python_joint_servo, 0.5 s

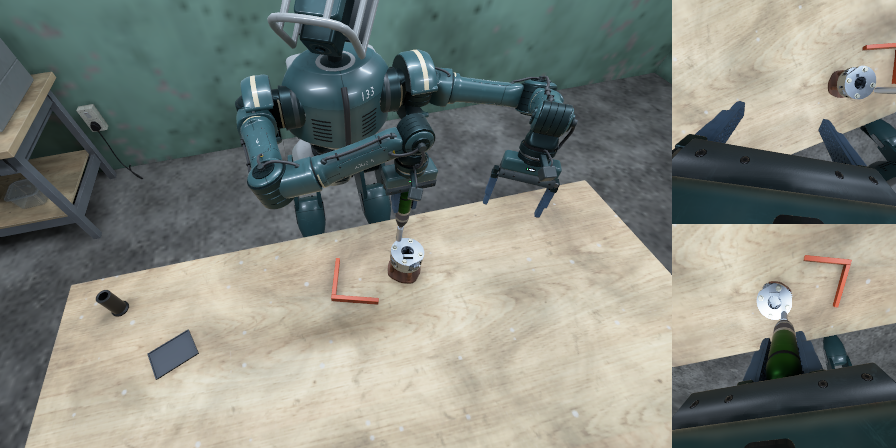R joints 95 -1 -74 87 94 -106 89, 385 84 270, 0 0 -100, 0 -100 0, 34. L joints 78 70 -55 109 93 -99 3, 444 328 267, 22 -15 -96, -57 -82 0, 104. Torso joints 346. Base. Camera 872 -152 907, -59 8 -80, 21 98 -5
right.servo_j([1.661, -0.015, -1.294, 1.512, 1.645, -1.848, 1.549])
right.gripper.move(0.034)
left.servo_j([1.356, 1.213, -0.957, 1.897, 1.616, -1.720, 0.056])
left.gripper.move(0.104)
torso.move(0.346)
base.move(0.000, 0.000, 0.000)

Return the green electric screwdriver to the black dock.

right.servo_j([1.771, 0.397, -1.417, 1.804, 1.807, -1.748, 1.444])
right.gripper.move(0.000)
left.servo_j([1.363, 1.214, -0.962, 1.897, 1.618, -1.721, 0.057])
torso.move(0.345)
